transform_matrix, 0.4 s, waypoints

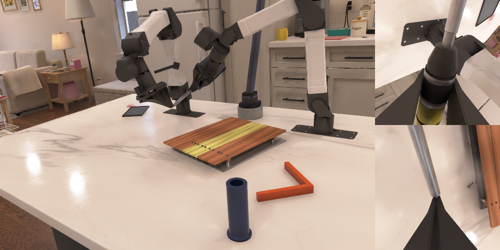R 286 -166 114, -14 35 -93, 26 92 30, 2. L 144 -145 156, -35 -68 -64, 16 -72 68, 31. Camera 1110 585 411, -73 -60 -32, -61 79 -10
right matrix: -0.955 0.263 -0.138 0.286 0.202 0.916 0.347 -0.166 0.218 0.304 -0.927 0.114; gripper: 0.002
left matrix: 0.924 0.159 -0.348 0.144 -0.135 -0.717 -0.684 -0.145 -0.358 0.679 -0.641 0.156; gripper: 0.031

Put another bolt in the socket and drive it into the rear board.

right matrix: -0.955 0.263 -0.139 0.286 0.202 0.916 0.347 -0.166 0.218 0.304 -0.928 0.114; gripper: 0.017
left matrix: 0.923 0.164 -0.348 0.145 -0.134 -0.712 -0.689 -0.145 -0.361 0.682 -0.635 0.156; gripper: 0.026
